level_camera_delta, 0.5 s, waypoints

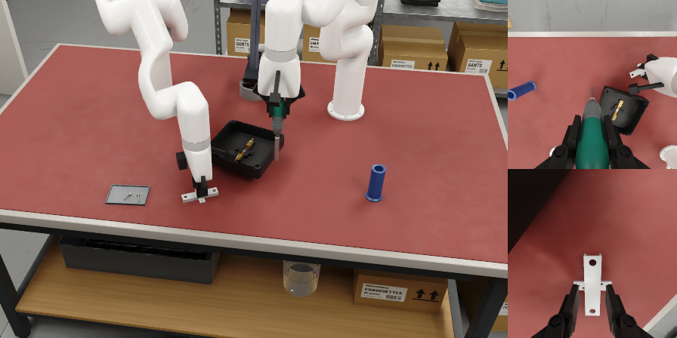R -152 1066 1194, 0 100 1, 32 1 -95, 36. L 62 808 1201, 0 100 0, -99 0 15, 30. Camera 1869, 0 64 76, 100 0 0

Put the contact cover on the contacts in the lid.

R500513499499500499500 L500499500500500500470
